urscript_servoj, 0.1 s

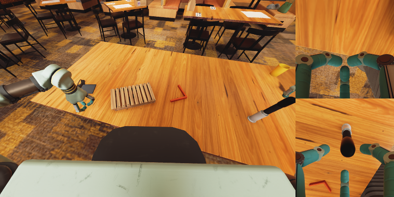R joints 110 81 -97 69 -137 128 -28, 385 -663 250, 1 0 -100, -87 50 0, 64, tips 0 -40 146, 35 20 146, -34 20 146. L joints 73 71 -83 115 -130 101 -49, 404 380 90, 0 0 -100, 47 -88 0, 11, tips 0 14 132, 12 -7 132, -12 -7 132. Torso joints 338. Base. Camera 98 1 603, 59 1 -81, 2 -100 0
servoj([1.9241, 1.4182, -1.7011, 1.2002, -2.3931, 2.2342, -0.4973]) # right
rq_move(141) # right
set_thumb([0.000, -0.040, 0.146]) # right
set_index([0.035, 0.020, 0.146]) # right
set_middle([-0.034, 0.020, 0.146]) # right
servoj([1.2715, 1.2376, -1.4507, 2.0100, -2.2757, 1.7621, -0.8519]) # left
rq_move(235) # left
set_thumb([0.000, 0.014, 0.132]) # left
set_index([0.012, -0.007, 0.132]) # left
set_middle([-0.012, -0.007, 0.132]) # left
set_torso([0.338])
set_base([0.000, 0.000, 0.0000])

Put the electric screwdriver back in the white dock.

servoj([2.0427, 1.3764, -1.7303, 1.1492, -2.5200, 2.4004, -0.6258]) # right
set_thumb([0.000, 0.013, 0.132]) # left
set_index([0.011, -0.007, 0.132]) # left
set_middle([-0.011, -0.006, 0.133]) # left
set_base([0.000, 0.000, -0.0004])
